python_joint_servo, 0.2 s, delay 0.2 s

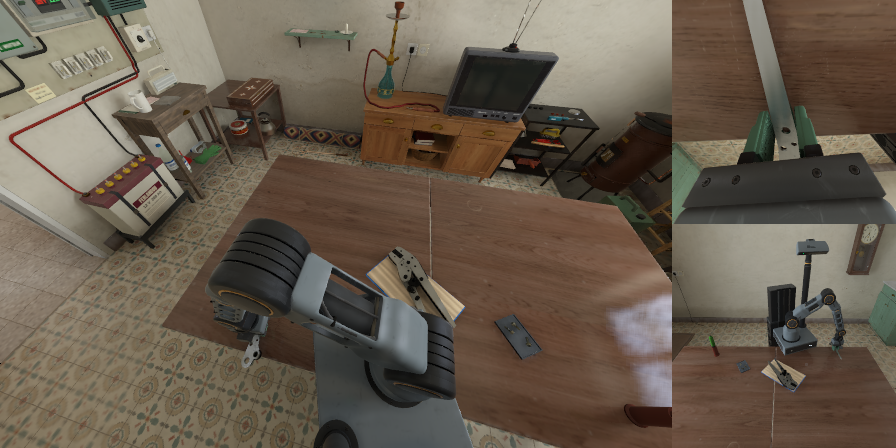R joints -67 44 113 -2 23 -97, 220 371 39, 1 -3 -100, -23 -97 3, 27. Torso joints 518. Base. Camera 15 157 779, 61 -8 -78, -13 -99 0
arm.servo_j([-1.174, 0.766, 1.978, -0.034, 0.409, -1.690])
arm.gripper.move(0.027)
torso.move(0.518)
base.move(0.000, 0.000, 0.000)

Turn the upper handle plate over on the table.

arm.servo_j([-1.152, 0.792, 1.970, -0.015, 0.393, -1.728])
arm.gripper.move(0.002)
